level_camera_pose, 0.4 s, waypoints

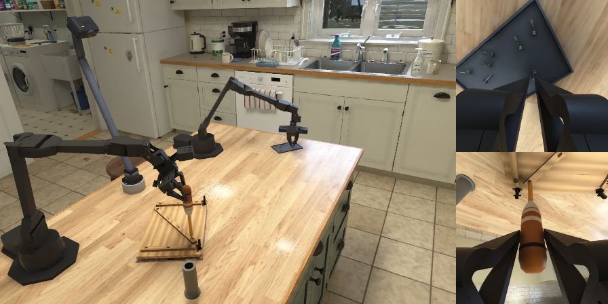R -162 572 873, 50 86 4, -8 0 100, 31. L 315 760 1613, 0 100 0, 96 0 -29, 8. Camera 784, -2 44 90, 100 5 0
R460643468550586504492500600031 L579690653500600500596500471008

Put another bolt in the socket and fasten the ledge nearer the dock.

R459644468550586504493500600027 L579692654500600501596500473008
